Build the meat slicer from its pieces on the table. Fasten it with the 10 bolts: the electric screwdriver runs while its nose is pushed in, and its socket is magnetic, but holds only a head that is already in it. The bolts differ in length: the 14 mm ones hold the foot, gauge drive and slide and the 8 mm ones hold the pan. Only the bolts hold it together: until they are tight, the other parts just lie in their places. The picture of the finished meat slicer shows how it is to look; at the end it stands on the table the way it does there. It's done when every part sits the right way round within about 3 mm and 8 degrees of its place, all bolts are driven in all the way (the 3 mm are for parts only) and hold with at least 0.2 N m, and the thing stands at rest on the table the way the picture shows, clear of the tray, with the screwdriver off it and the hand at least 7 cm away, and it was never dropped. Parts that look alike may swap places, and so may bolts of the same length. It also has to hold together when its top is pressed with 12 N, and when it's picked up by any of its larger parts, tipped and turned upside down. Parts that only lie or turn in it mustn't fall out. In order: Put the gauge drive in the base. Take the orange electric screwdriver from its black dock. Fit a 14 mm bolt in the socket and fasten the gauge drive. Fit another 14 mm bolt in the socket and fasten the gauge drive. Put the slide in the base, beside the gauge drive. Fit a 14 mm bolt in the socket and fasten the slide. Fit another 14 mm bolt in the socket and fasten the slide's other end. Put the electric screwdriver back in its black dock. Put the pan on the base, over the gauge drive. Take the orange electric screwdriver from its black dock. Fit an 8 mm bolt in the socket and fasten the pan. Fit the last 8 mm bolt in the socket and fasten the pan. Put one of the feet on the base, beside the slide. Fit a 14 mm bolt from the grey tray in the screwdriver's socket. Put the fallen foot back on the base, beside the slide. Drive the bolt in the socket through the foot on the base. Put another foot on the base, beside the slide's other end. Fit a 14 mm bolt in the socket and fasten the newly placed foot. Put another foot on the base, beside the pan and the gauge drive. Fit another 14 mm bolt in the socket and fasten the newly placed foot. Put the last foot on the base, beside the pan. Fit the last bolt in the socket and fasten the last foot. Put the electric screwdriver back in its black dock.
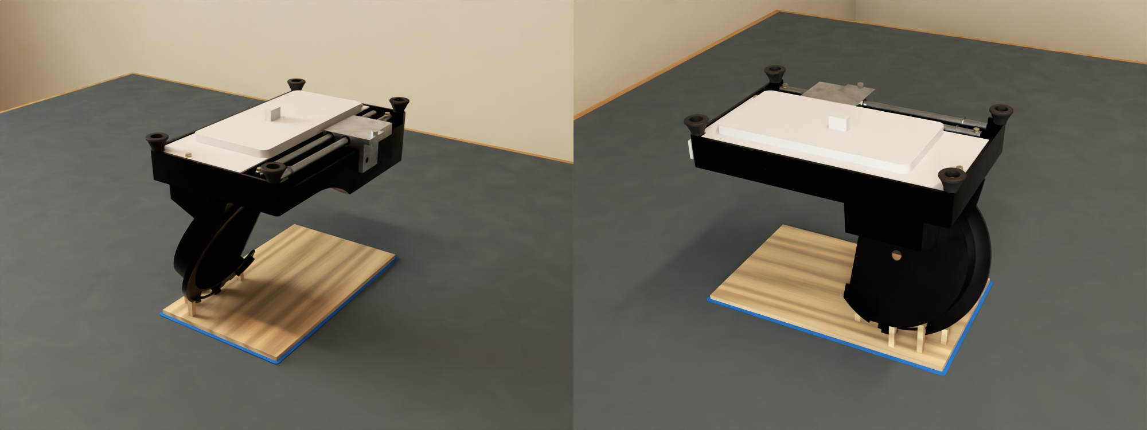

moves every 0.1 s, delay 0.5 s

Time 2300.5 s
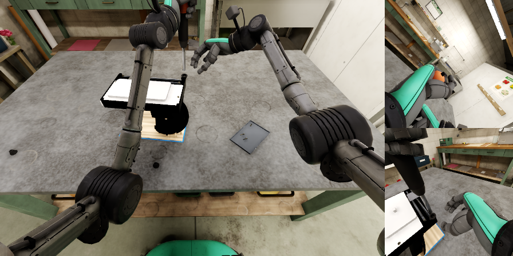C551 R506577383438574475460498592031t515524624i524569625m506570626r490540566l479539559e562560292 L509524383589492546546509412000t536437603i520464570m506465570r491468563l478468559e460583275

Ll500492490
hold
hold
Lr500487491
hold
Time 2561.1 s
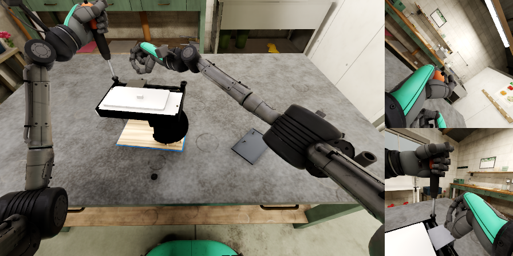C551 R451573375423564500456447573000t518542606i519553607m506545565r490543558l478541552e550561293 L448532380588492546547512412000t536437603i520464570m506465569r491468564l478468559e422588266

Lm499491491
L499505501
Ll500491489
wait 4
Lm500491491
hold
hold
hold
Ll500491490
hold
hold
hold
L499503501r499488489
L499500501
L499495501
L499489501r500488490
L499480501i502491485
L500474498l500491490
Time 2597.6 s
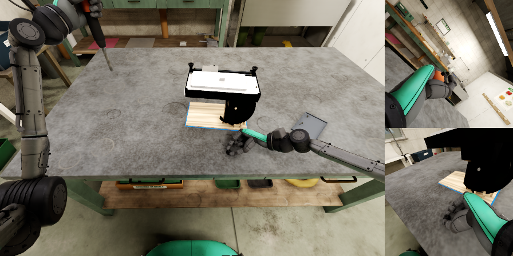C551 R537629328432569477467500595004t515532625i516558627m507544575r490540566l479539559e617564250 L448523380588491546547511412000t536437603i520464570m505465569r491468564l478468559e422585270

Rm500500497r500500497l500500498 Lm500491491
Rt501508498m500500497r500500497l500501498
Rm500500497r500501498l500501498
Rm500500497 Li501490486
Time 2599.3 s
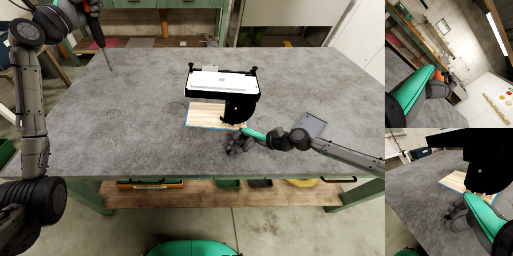C551 R536628328437574478467500594003t515532625i516556626m507544565r490542557l478541552e617562250 L448523380588491546547511412000t536437603i520464570m505465569r491468564l478468559e422585270

R495497499512500470500
R493498499513500467500
R492500499513500465500e475517529
R492502498513500465500
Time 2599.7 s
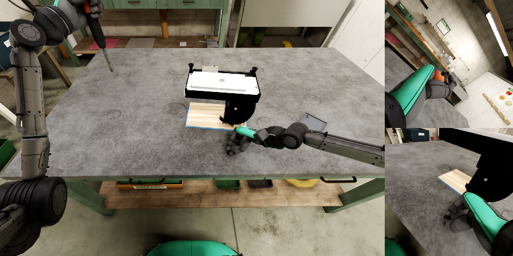C551 R536627327461591485466501594003t515532625i516556626m507544565r490542557l478541552e619554255 L448523380588491546547511412000t536437603i520464570m505465569r491468564l478468559e422585270

R493503498512500465500
R493504497512500465500
R494505497511500468500e459516526
R496506497508500476500
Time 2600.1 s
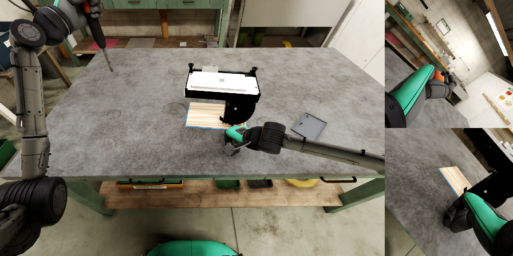C551 R535627327505600502467500594003t515532625i516556626m507544565r490542557l478541552e614558260 L448523380588491546547511412000t536437603i520464570m505465569r491468564l478468559e422585270

R497505498505500484500
R499504498502500492500
R500503499t500505499i501496499 Li502491486
R500501499500500499500t500501500i500499500
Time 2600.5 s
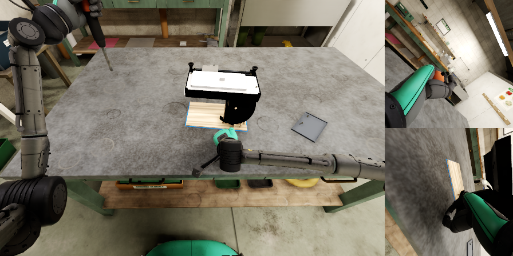C551 R534627327552583518467500594003t515532625i516556626m507544565r490542557l478541552e600565273 L448522380588491546547511412000t536437603i520464570m505465569r491468564l478468559e422584270

Rt500499500i500501500
Rt501498500i500501500
Rt501498500i500502500 Lm501491490
Rt500497500i499503500
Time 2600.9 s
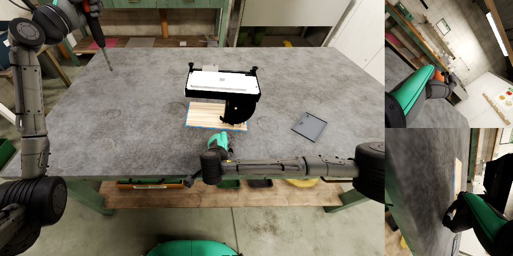C551 R534629327568570523467500594003t515532625i516556626m507544565r490542557l478541552e590569278 L448523380588491546547511412000t536437603i520464570m505465569r491468564l478468559e422585270

Rt500493499i499510499m500500502r500500502l500500502
Ri499510499m500499505l500500503
Rt500497500m500500504r500498506l500499503 Ll500493491
Rl500500503 Lm500490491
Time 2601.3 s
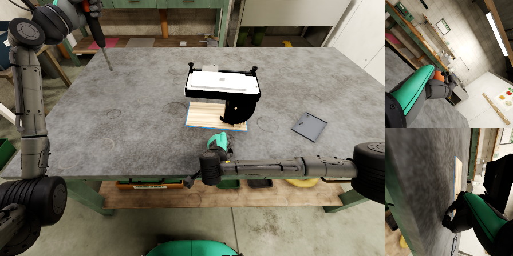C551 R534629327568569523467501594006t515530625i516558626m507544565r490542557l478541552e590569278 L448523380588491546547511412000t536437603i520464570m505465569r491468564l478468559e422585270

R500498500m500500502r499500503l500500502
R500494500r500500502l500500502
R501489500500500502500m499500502r500500502 Lm499491491
R502485500498500506500m499500502
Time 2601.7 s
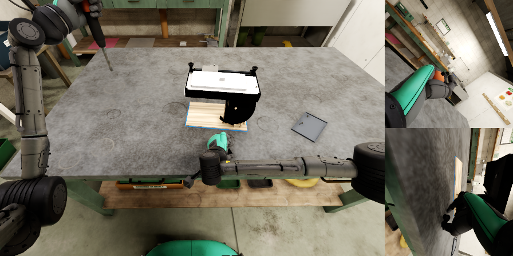C551 R534629327568570523467501594017t515524624i515568625m507543569r490541560l478541555e590569278 L448523380588491546547511412000t536437603i520464570m506465569r491468563l478468559e422585270

R504484501495500512500m500500502r500500501l501499502
R507486503492500521500m500500502r500500501
R510491503490500529500t499499500i500501500m500500502e541480476
R512495503488500535500
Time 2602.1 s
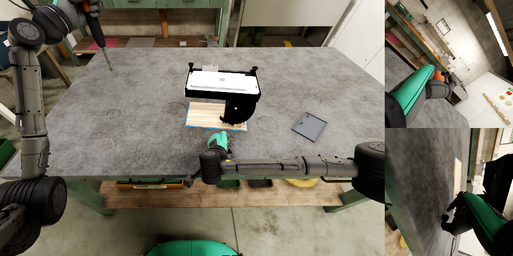C551 R534627327567570523467500594017t515524625i515569625m507543571r490540565l478540558e591568278 L448523380588491546547511412000t536437603i520464570m506465569r491468563l478468559e422585270

R513496504486500538500t500499500
R514497504486500539500
R513498503487501537500t500499500 Ll501492491
R512499503489501533500
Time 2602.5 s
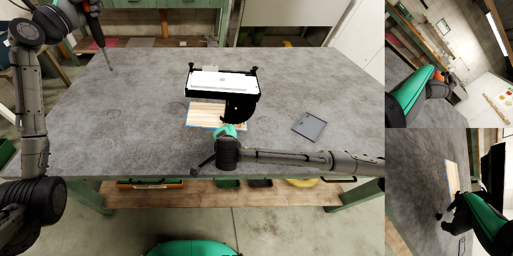C551 R535622328549585517467501594017t515524625i515570625m506543573r490540566l479539559e598565274 L448523380588491546547511412000t536437603i520464570m505465569r491468563l478468559e422585270

R510500504490500530500
R510500504490500527500t500499500i500501500
R510501504491501525500
R509502504492501524500e499515491
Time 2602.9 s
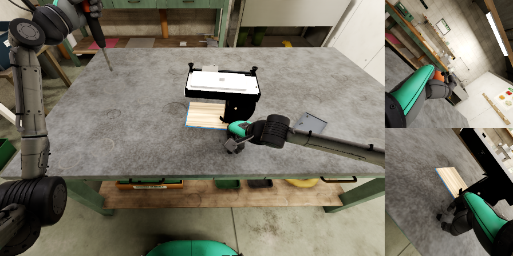C551 R538622328497600498466501594018t515523625i515571625m506543574r490540566l479539560e615556260 L448523380588491546547511412000t536437603i520464570m505465569r491468563l478468559e422585270

R507501503493501521500
R505501501494500518500 Li501490486
R503500501496500512500
R501500500
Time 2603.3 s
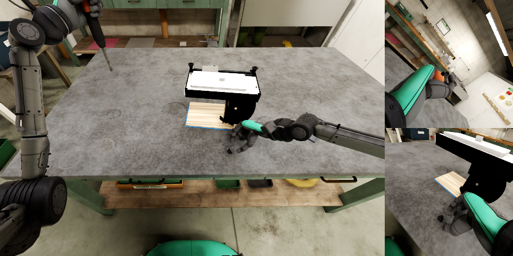C551 R541621329457589483466501594019t515523625i515571625m506543574r490540566l479539560e620551252 L448523380588491546547511412000t536437603i520464570m505465569r491468563l478468559e422585270

hold
Ll500493491
hold
Lm500490491
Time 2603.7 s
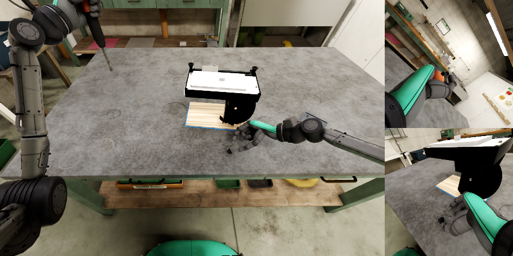C551 R543621330433571476467500594020t515522625i515572625m506543574r490540566l479539560e620557249 L448523380588491546547511412000t536437603i520464570m505465569r491468563l478468559e422585270

hold
Lr500488491
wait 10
Ll501492491
hold
Lr500488490
hold
Li502491486
hold
Lm501491490
hold
hold
hold
hold
Lm500491491
hold
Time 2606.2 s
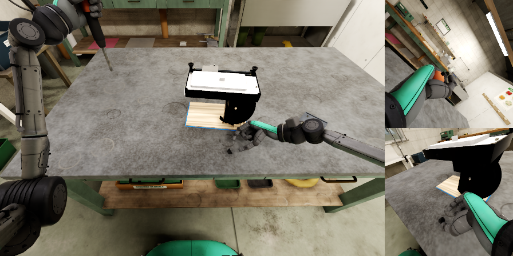C551 R543621330432569476467500594020t515522625i515572625m506543574r490540566l479539560e619559249 L448523380588491546547511412000t536437603i520464570m506465569r491468563l478468559e422585270

Ll500493491
Lm499490491
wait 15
Li501490486
Ll501492491
Lm500491491
hold
hold
hold
hold
hold
hold
hold
hold
hold
Ll500492492
hold
hold
hold
Ll500493491
hold
hold
hold
hold
hold
hold
hold
hold
Lm501491491
Li502491486
hold
hold
Lm500491491
R500500499
R498502498501500498500
R495505497502500496500 Ll501492491
R492509495503500494500 Lm499491491
R490513494503500493500
R491512495502500495500
R493509497
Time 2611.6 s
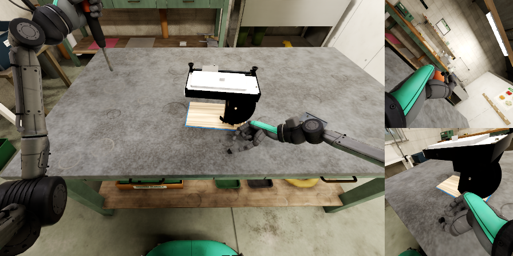C551 R542622330433570476467500594020t515522625i515572625m506543574r490540566l479539560e619559249 L448523380588491546547511412000t536437603i520464570m506465569r491468564l478468559e422585270

R495507498501500499500
R497504498
hold
R500500499
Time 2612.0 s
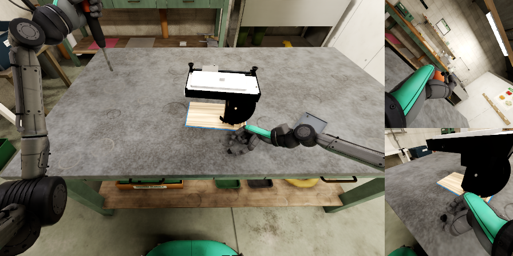C551 R539626328438576478467500594020t515522625i515572625m506543574r490540566l479539560e619558250 L448523380588491546547511412000t536437603i520464570m505465569r491468564l478468559e422585270

hold
Rt500505500i500495500
Ll500493491
hold
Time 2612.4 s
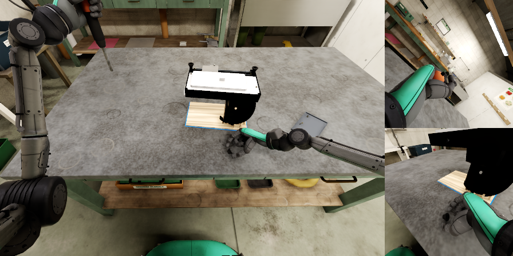C551 R537629328439577479466499594020t515522625i515572625m506543574r490540566l479539560e618559251 L448523380588491546547511412000t536437603i520464570m505465569r491468564l478468559e422585270

Rt500504499i500498499m500500499r500500499l500500499
Ri500498499m500500498r500500498l500500498
Ri500498500m500500498r500500497
Rt500501500m500500498 Lm500491491
Rl500500499
Rt500501500
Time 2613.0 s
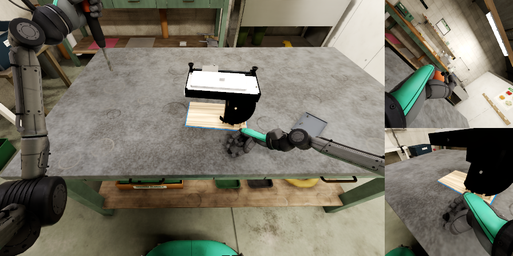C551 R537629328439577479467499594013t515527625i515567625m506543574r490540566l479539560e618560251 L448523380588491546547511412000t536437603i520464570m505465569r491468564l478468559e422585270

Rt500502500i500498500
hold
hold
Ri500497499
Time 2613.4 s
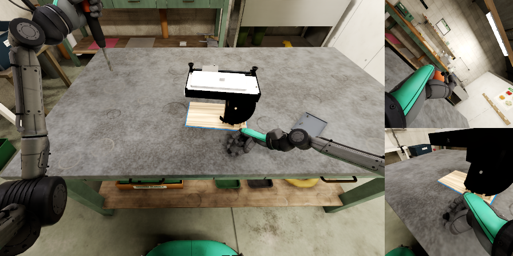C551 R537629328439577479467499594010t515529624i515566625m506543572r490540563l479539558e618560251 L448523380588491546547511412000t536437603i520464570m505465569r491468564l478468559e422585270

Rt500502499
Lr500488491
Ri500498500 Li501491486
Ll501493490
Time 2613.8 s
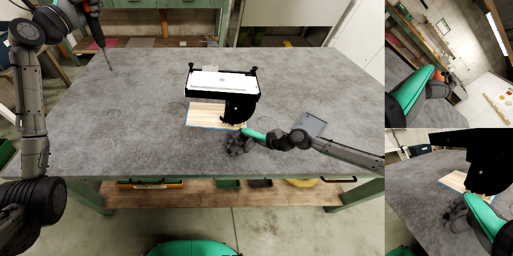C551 R537629328439577479467499594009t515530624i515565625m506543571r490540563l479540557e618560251 L448523380588491546547511412000t536437603i520464570m505465569r491468564l478468559e422585270

Rt500502500
hold
hold
hold
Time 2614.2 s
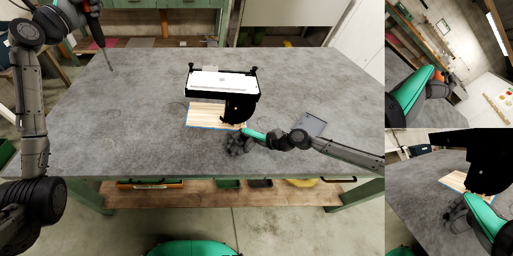C551 R537629328439577479467499594009t515530624i515565625m506543571r490540563l479540557e618560251 L448523380588491546547511412000t536437603i520464570m505465569r491468564l478468559e422585270

hold
Ll500492491
hold
R500498500
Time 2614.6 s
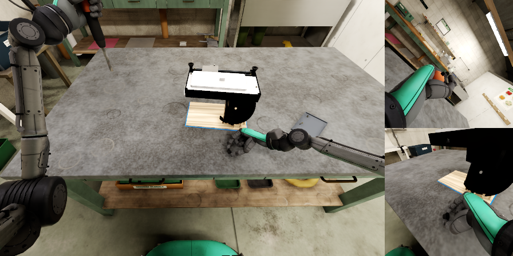C551 R537629328439577479467499594009t515530624i515565625m506543571r490540563l479540557e618560251 L448523380588491546547511412000t536437603i520464570m505465569r491468564l478468559e422585270

R500497500500500498500
R499495499502500493500
R498494499504500489500
R497494498506500484500 Lr500488490
R495495498507500481500
R495496498508500477500
R494498498510500472500e493504513
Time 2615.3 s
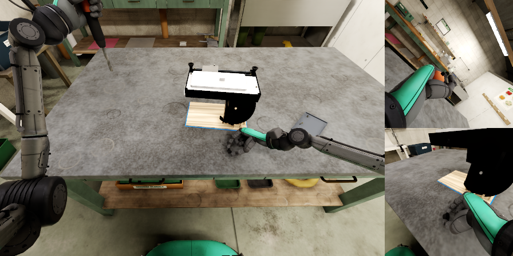C551 R537628328441578479467500594009t515530624i515565626m506543571r490540563l479540557e618559251 L448523380588491546547511412000t536437603i520464570m505465569r491468564l478468559e422585270

R494498499512500468500 Ll501492491
R493499498512500466500 Lm501491491
R493500498512500467500
R493502498512500469500
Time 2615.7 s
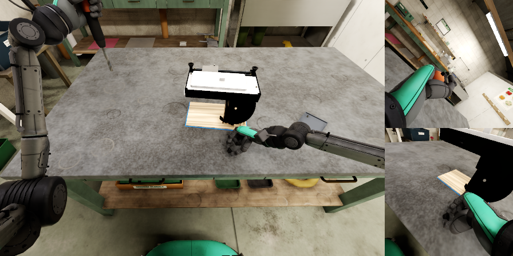C551 R536627327467594488466501594009t515530624i515565626m506543571r490540563l479540557e619555254 L448523380588491546547511412000t536437603i520464570m505465569r491468563l478468559e422585270

R494504498510500473500
R495504498507500479500
R498504498505500486500 Lm500491491
R500504498502500493500e491502506
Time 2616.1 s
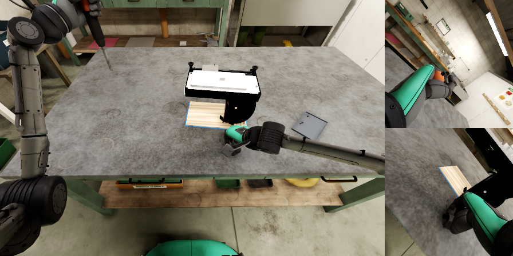C551 R536626327508600502466501594009t515530624i515565626m506543571r490540563l479540557e614558260 L448522379588491546547511412000t536437603i520464570m506465569r491468563l478468559e422584270

Rt500501500i500499500
R500501499t500501500i500499500 Lm499491491
Rt500499500i500501500 Ll500492491
Rt500498500i500502500
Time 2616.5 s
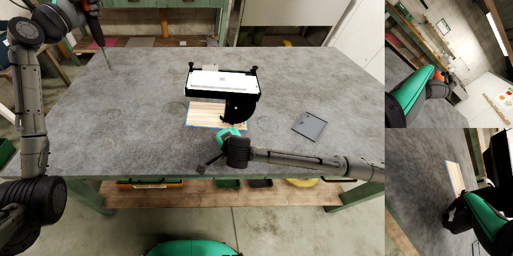C551 R535627327543589516467500594009t515530624i515565625m506543571r490540563l479540557e602566270 L448522380588491546547511412000t536437603i520464570m506465569r491468563l478468559e422584270

Rt500497500i500503500
Rt500497500i500503500 Ll500492492
Rt500494500i500505500m500500502r500500501l500500501
Rr500500502l500500502
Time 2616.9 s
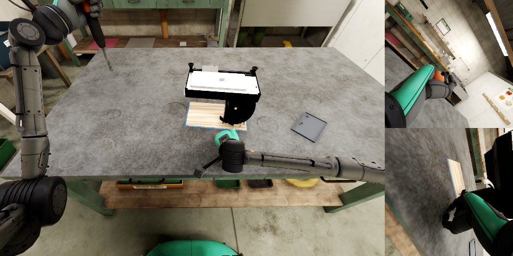C551 R535629327545588516467500594009t515530624i515565626m506543571r490540563l479540557e601566271 L448523380588491546547511412000t536437603i520464570m505465569r491468563l478468559e422585270

Rt500496500m500500502
Rm500500502r500500502
R500497500
R500493500
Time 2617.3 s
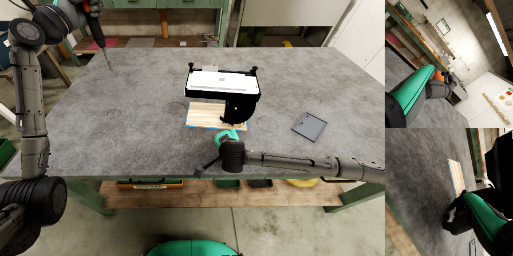C551 R535629327545588516467500594014t515527624i515568626m506543571r490540563l479540557e601566271 L448523380588491546547511412000t536437603i520464570m505465569r491468563l478468559e422585270

R500487500500500502500l500500501 Ll500493491
R501481500498500507500
R503479500494500515500 Li502491486
R505481501490500525500
R505484501490500528500
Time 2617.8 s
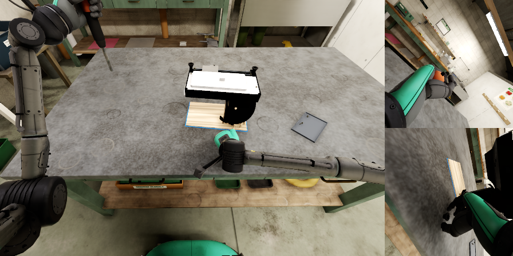C551 R535628327545588516467500594020t515522624i515572626m506543574r490540566l478540559e601566271 L448523380588491546547511412000t536437603i520464570m505465569r491468563l478468559e422585270

R504488501492500524500 Lm500490491
R502493501494500516500
R501497500497500508500 Lr500488491
R500499500
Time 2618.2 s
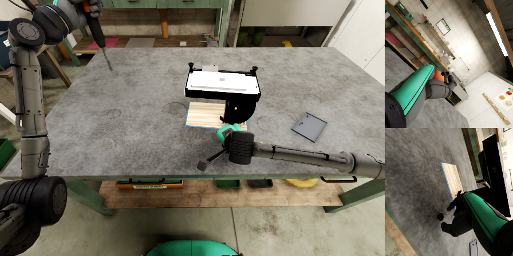C551 R535621327535593512467500594020t515522624i515572626m506543574r490540566l478539560e606562268 L448523380588491546547511412000t536437603i520464570m505465569r491468563l478468559e422585270

Ll501492491
hold
hold
hold
